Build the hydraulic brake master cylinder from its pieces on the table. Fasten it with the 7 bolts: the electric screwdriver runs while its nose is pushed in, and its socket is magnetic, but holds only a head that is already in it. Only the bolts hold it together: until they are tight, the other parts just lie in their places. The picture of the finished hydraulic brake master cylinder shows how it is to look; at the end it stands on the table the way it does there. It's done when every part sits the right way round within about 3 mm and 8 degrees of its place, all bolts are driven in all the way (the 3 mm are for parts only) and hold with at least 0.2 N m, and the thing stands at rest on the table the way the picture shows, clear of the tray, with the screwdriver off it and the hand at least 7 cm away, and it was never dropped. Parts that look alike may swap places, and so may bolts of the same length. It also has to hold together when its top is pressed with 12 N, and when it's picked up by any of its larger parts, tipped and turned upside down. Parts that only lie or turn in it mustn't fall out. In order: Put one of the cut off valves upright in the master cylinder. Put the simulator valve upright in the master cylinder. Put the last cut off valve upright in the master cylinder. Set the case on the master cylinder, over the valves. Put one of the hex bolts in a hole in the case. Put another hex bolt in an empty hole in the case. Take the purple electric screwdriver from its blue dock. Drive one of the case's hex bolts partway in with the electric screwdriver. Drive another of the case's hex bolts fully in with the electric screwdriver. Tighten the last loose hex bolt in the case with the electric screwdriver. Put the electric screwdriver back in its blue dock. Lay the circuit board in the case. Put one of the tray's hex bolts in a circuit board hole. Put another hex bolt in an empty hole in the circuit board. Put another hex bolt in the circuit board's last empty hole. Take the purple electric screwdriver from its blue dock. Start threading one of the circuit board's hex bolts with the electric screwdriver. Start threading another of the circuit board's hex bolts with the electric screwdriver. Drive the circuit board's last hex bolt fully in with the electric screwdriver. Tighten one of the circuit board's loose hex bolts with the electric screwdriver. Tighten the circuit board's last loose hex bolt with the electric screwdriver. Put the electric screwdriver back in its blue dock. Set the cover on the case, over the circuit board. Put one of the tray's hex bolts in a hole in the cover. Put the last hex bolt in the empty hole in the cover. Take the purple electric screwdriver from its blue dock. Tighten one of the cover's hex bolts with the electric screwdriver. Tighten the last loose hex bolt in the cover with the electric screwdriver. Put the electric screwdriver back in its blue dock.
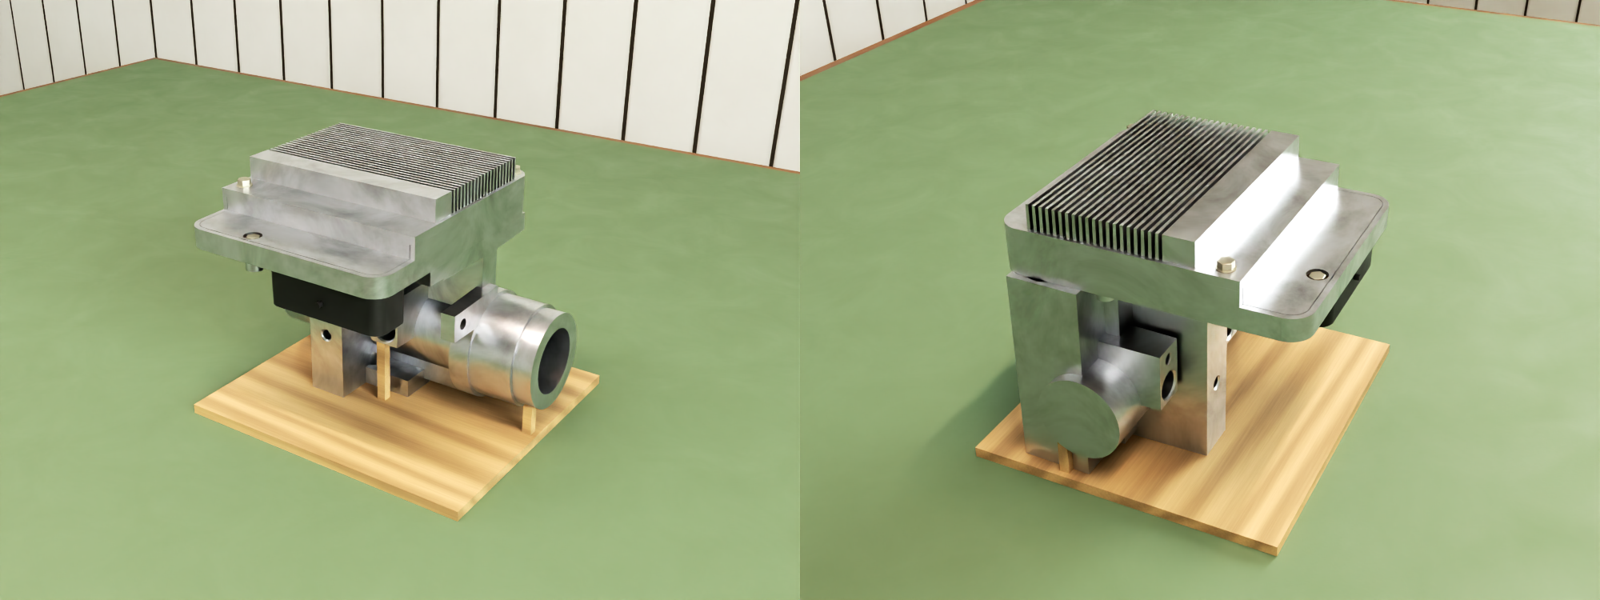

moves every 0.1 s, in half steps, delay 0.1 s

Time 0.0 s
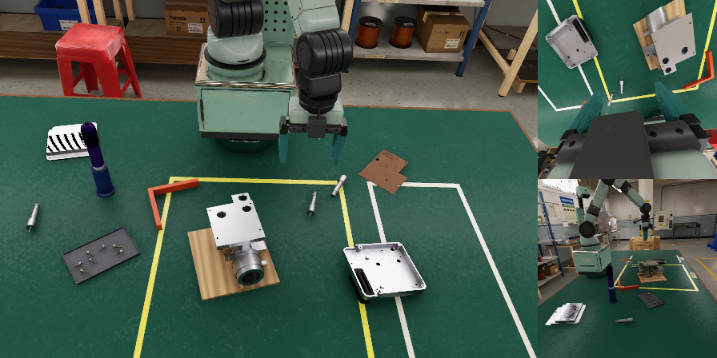C544 R528652421500600500400500499094e503544480

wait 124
R504506510510502498500
R510516522524506495478
R514536534538512492500
R517558542552514490460
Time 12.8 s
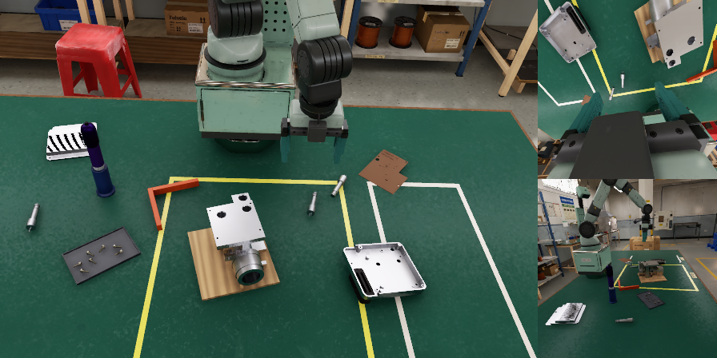C544 R530654424503599511400502502094e503545478

R521576548561516489461
R523584549562516492463
R521588548560514493500
R515594546557512494500
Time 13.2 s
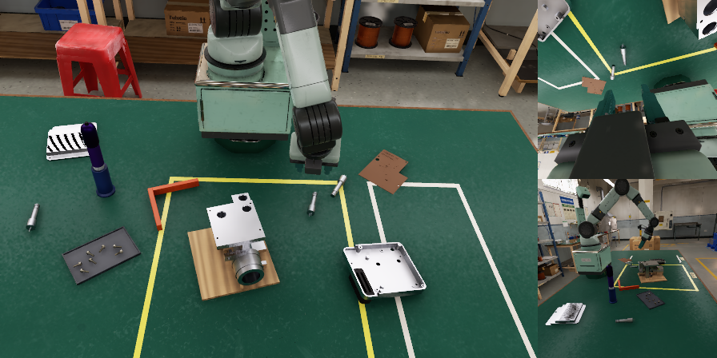C544 R534671435512585552401505515041e503560459

R513600540550510495500
R511602535542508498500
R509598525527506498500
R506598518515504500500
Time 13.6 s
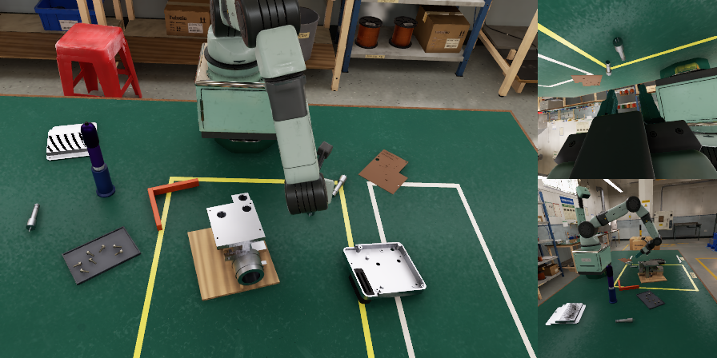C544 R537693443519561577403500523040e505587441

R502582510
R502562505
R502534501498500499500
R500512500
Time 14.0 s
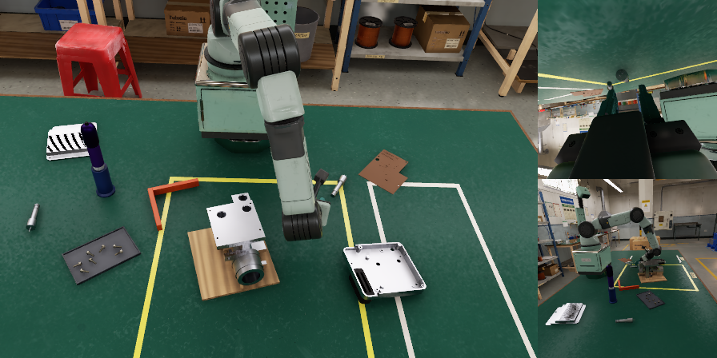C544 R538708445520557579403499524040e506604435

hold
hold
hold
hold
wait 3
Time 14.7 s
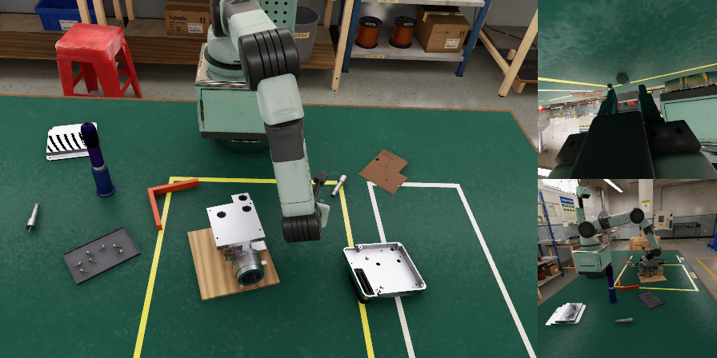C544 R538709445520558579403500524040e506605435

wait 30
R501506498500498500500
R502516494500496500500
R503524493501496498490
R502526496
R501520498
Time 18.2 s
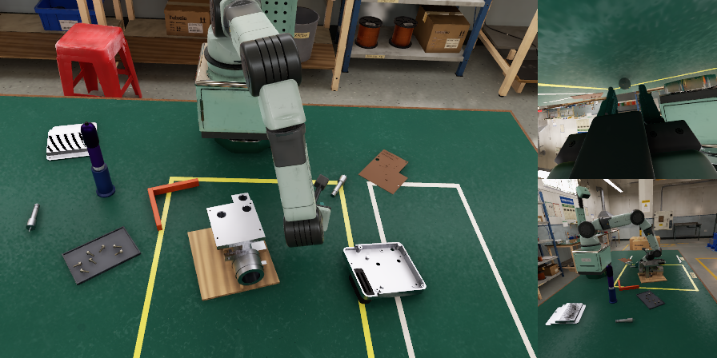C544 R538712444518558580403500522040e507609435

hold
hold
R499500502499500502480
hold
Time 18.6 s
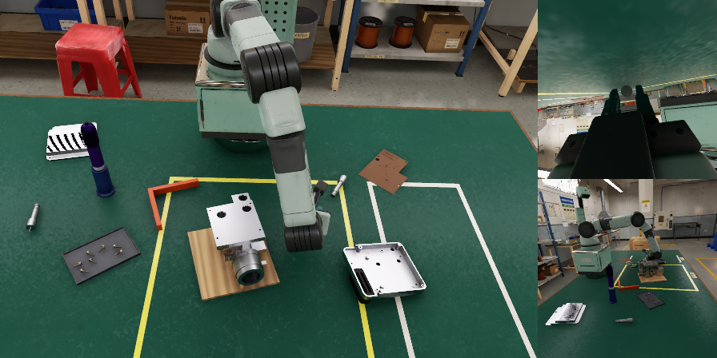C544 R538714444518557580402500522030e507611434

hold
R500500500
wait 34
R500488500
R500464500
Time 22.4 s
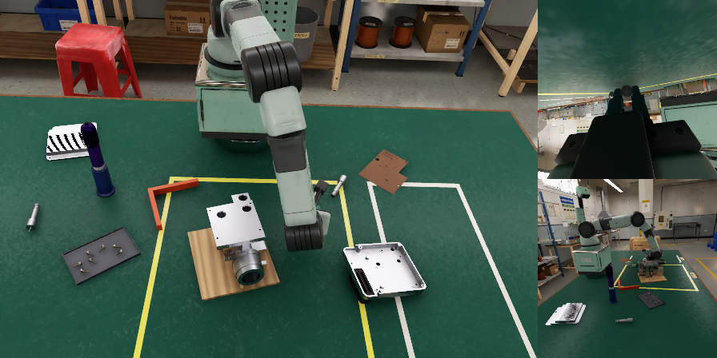C544 R538714444518558580402500522019e507611434

R498440499501500498500
R496424498500498496500
R489414495495490487500
R479410493488480471500
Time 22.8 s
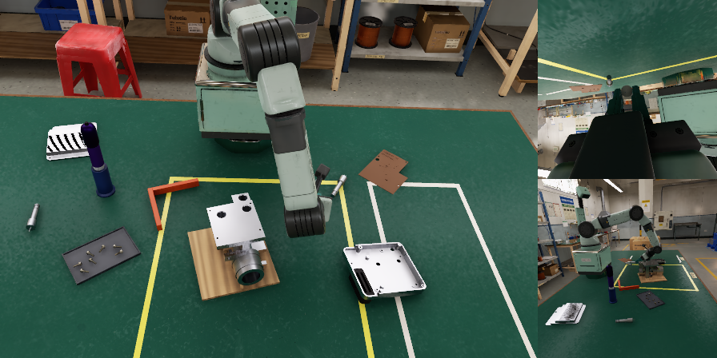C544 R538701443518558579402503521019e506601436

R472418490482472460500
R470434489480468455500
R470448489479464452500
R470460489476464453500
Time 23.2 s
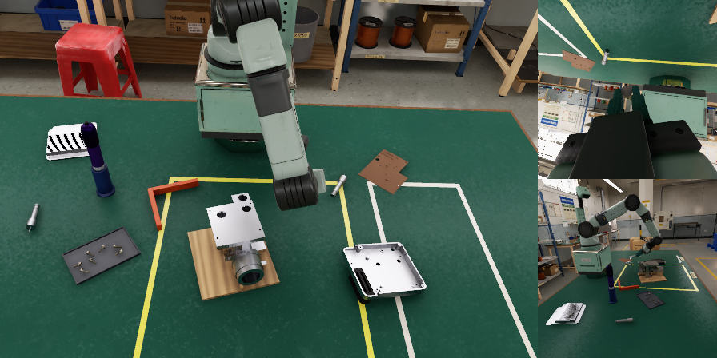C544 R532685441520563575406533498019e497584440

R472466490476464455500
R472470490478464456500
R472472490477462458500
R472474488475460457500
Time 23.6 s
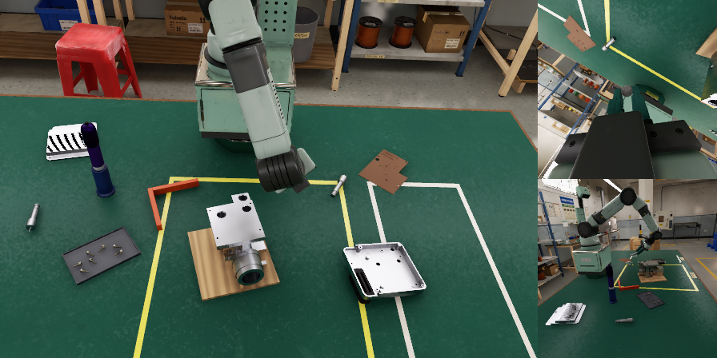C544 R525678439523569569427559465019e486576444

R472478488474460459500
R472480488476460459500
R472480490476458459500
R472482488473458460500
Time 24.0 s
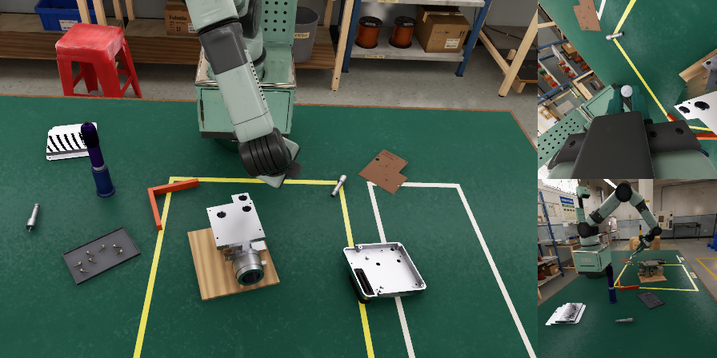C544 R519673437525574562463567436019e476571448

R472484488473460462500
R472484490473458462500
R470484489472456464500
R471486487471454466500
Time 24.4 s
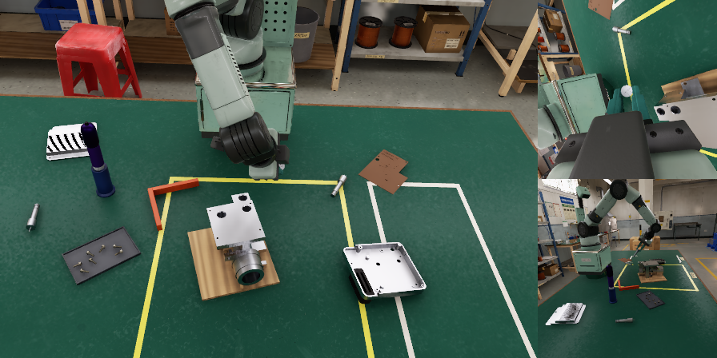C544 R513670434528578555504556417019e466568452

R469488487473454467500
R468490489473456467500
R467492490470454468500
R467494490469454470500
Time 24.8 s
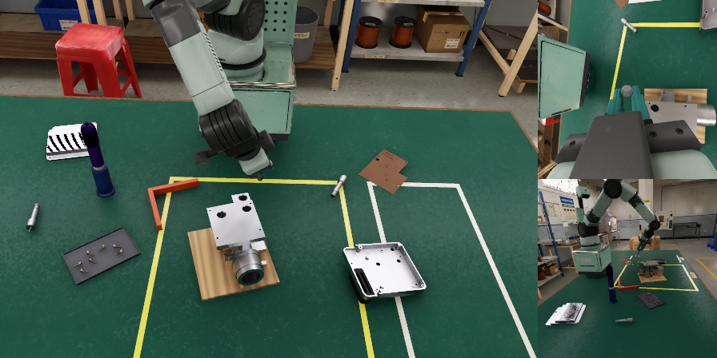C544 R506667432531582548544532416019e456567457

R466496488471454470500
R462500486472454473500
R463510489478464480500
R469524491488480488500
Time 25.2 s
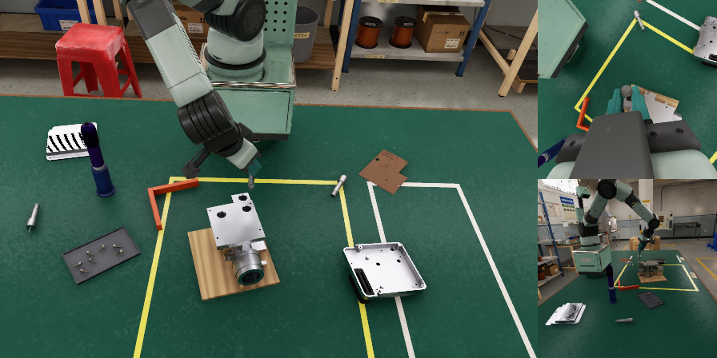C544 R498667429533585541575503433019e445569461

R480526496495494496500
R490514498498498499500
hold
hold
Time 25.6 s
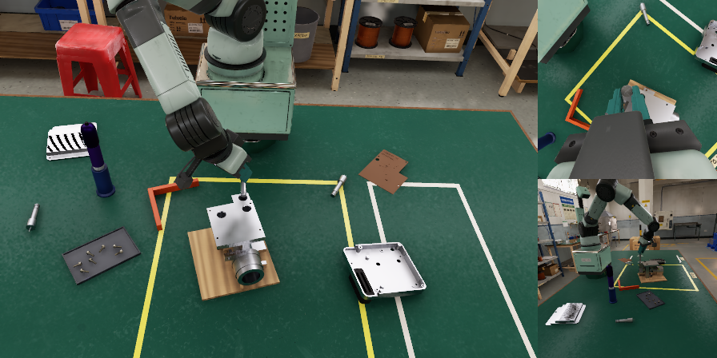C544 R495671428534585539578497438019e441572461

hold
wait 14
R500504500
R500510500
R500516500
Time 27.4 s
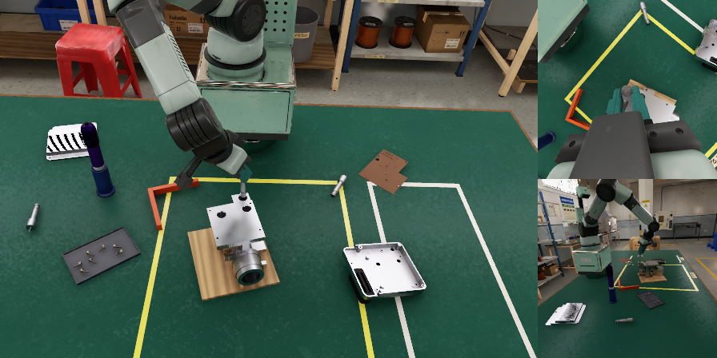C544 R495671428534585539578498438019e441572461

R498522499
R498526499
R500526500
R500518500
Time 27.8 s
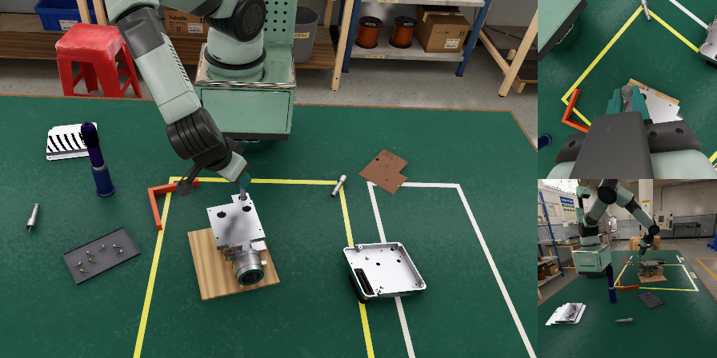C544 R495676428534585539578498438019e441575459

hold
R500500500
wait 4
R500502500
R501502498
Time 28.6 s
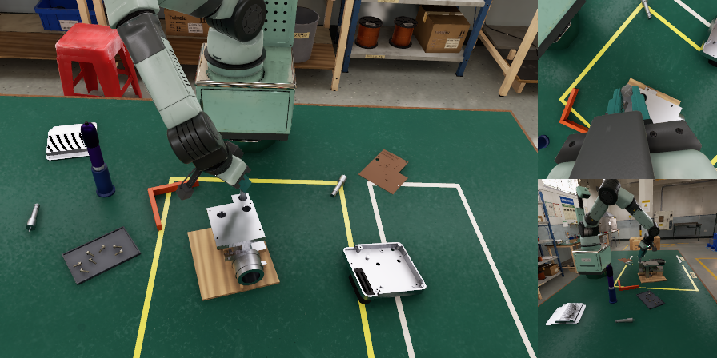C544 R495678428534585539578498438019e441577458

R501504498
R501506498
R501508498
R501510498
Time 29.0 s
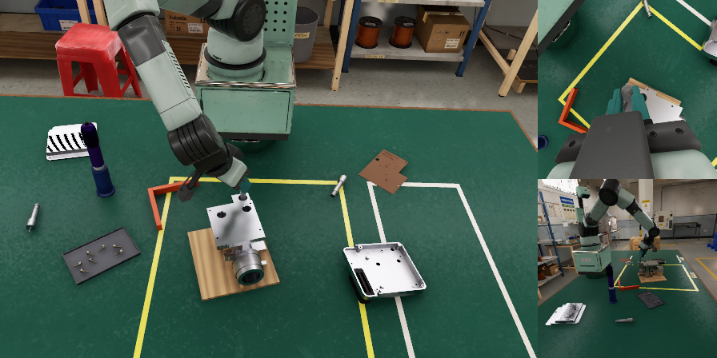C544 R495679428534585540578498438019e441577458

R500510500500500500500
R500510500
R500510500
R500510500
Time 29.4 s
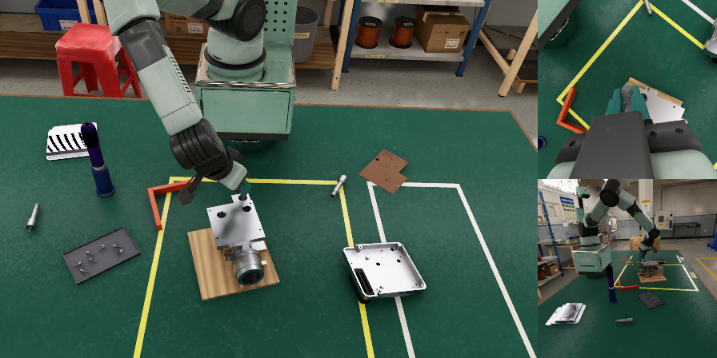C544 R495681428533585540578498438019e441579457

R500512500
R501512498
R501512498
R501510498
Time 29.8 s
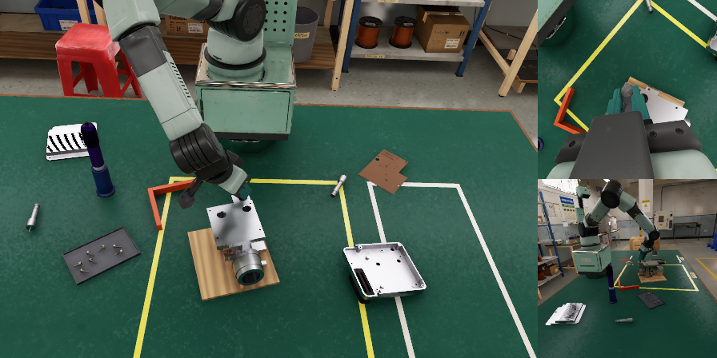C544 R495684428533585540578498438019e441580456

R500510500
R500510500
R500510500
R500508500
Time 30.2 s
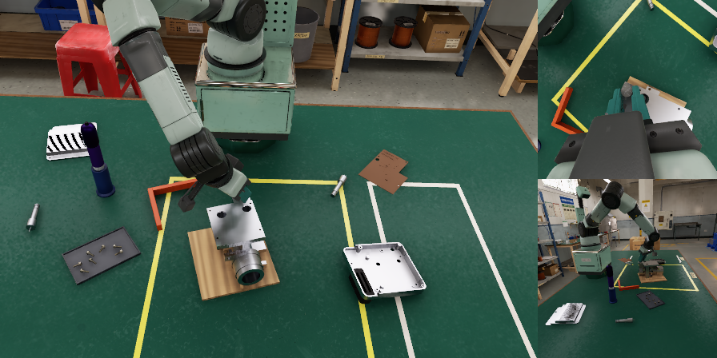C544 R495686428533585540579498438019e441582455

R502506501
hold
hold
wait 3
R500500500497498503509
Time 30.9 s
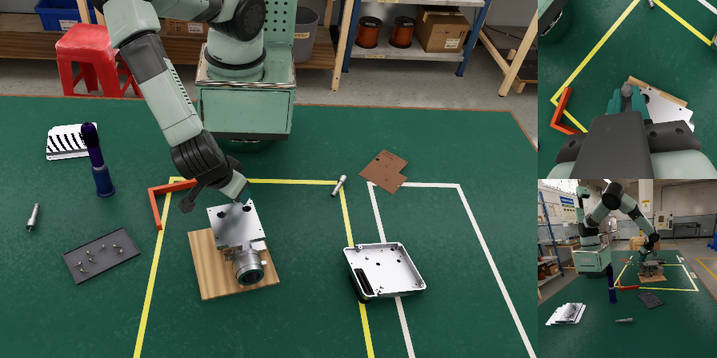C544 R495687428533586540578498438019e441583454

R501500498491494505500
R501502498485490511500
R501502498479486515500
R501502498475482518500
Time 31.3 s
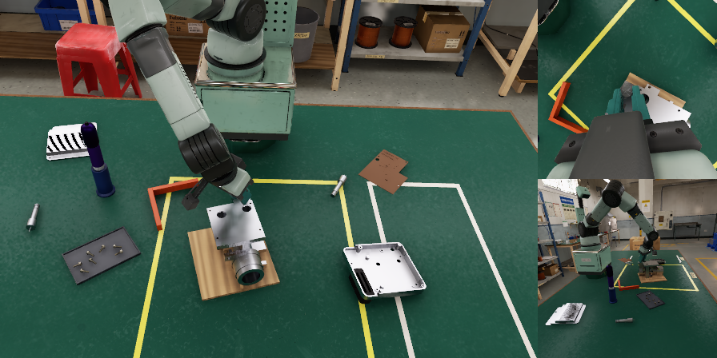C544 R495688428526591534582498443019e443579455

R501502498473480517500
R501502498471480516500
R501502498473482517500
R501502498477484514500
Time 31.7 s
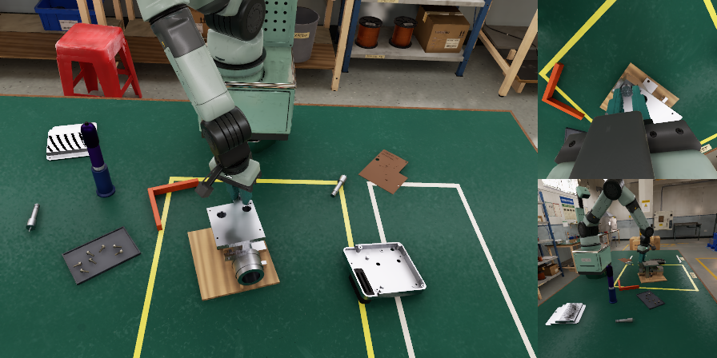C544 R495689427510598517589499455019e453570456

R500502500482490507500
R500500500490494504500
hold
R500498500499498502500
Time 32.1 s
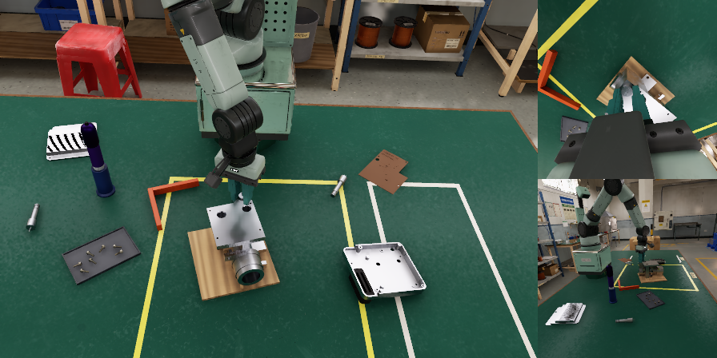C544 R495689427503600507593499462019e461564458

hold
R500500500
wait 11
R500500500500504500500
R501502498500508500500
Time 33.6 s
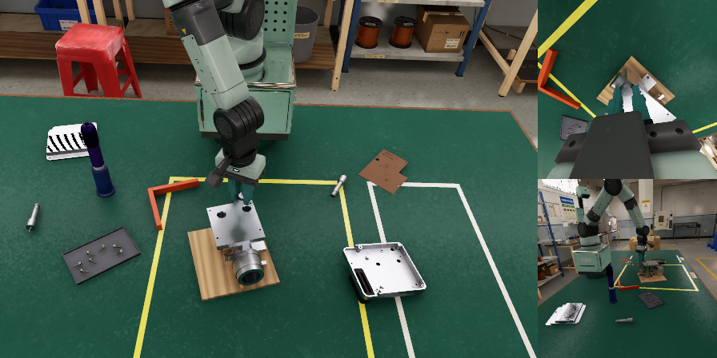C544 R495689427503600507593500462019e462563458

R501502498500510500500
hold
hold
hold
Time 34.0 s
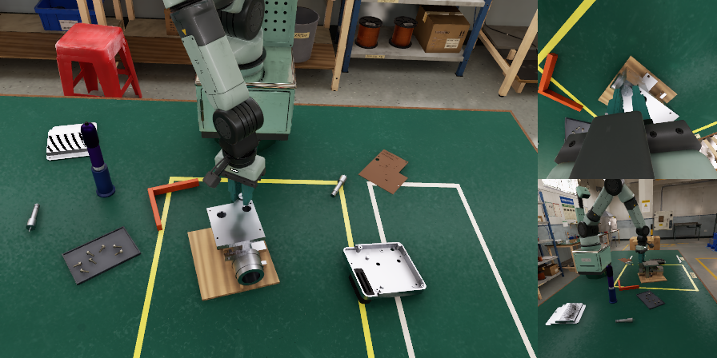C544 R495689427503600507590500457019e462563457

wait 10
R501500498498500499514
R501500498498500499509
hold
hold
hold
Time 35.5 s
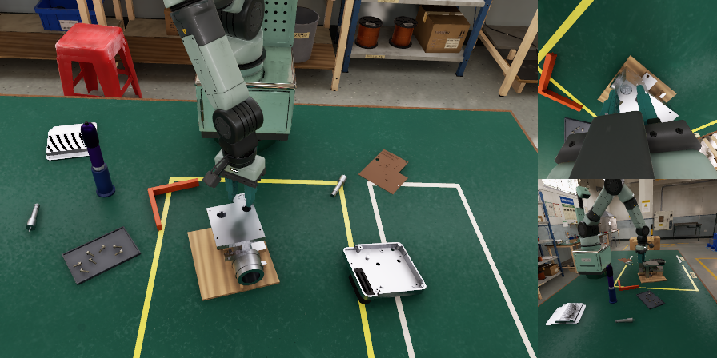C544 R495689427503600506590499457032e462563458

hold
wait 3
R500490500
R500478500
R500472500
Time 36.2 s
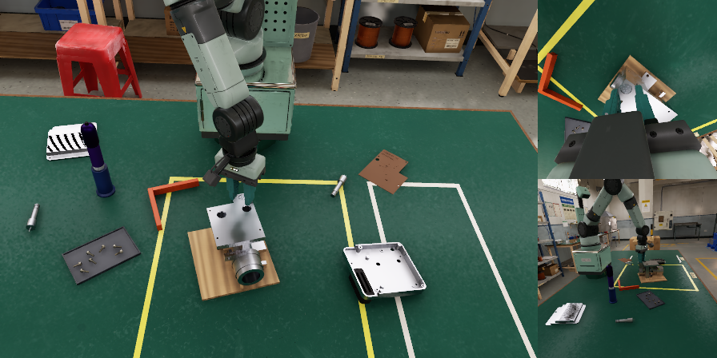C544 R495688427503600506591499457028e462563458

R498474499
R498482499
hold
hold
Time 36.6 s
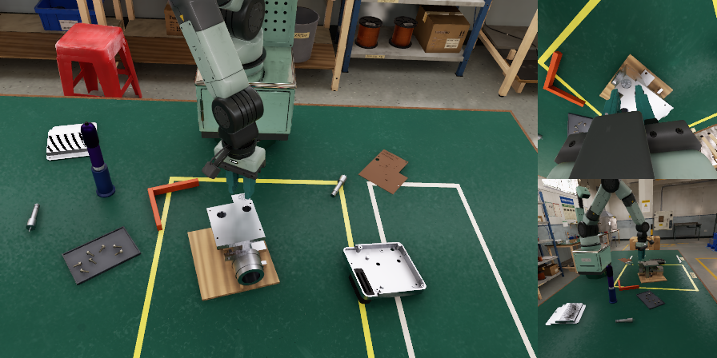C544 R495683427503600506590499457028e461560461

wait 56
R503496499
R512478498
R525458498497500503500
R555454493485502509500
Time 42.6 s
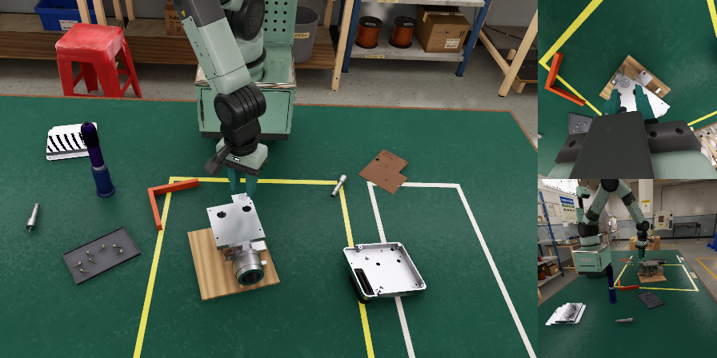C544 R496680427503600505590499457028e461559462

R586460493475502513500
R602472500469502517500
R603484509468502519505
R600496521469502517500
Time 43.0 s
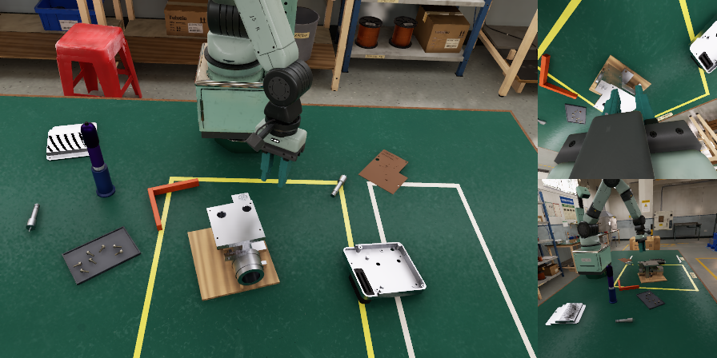C544 R515673426492599487590501456028e481550468

R600504531467502516500
R596508541467502516500e616510523
R595512551467502516507
R588516559468504515500
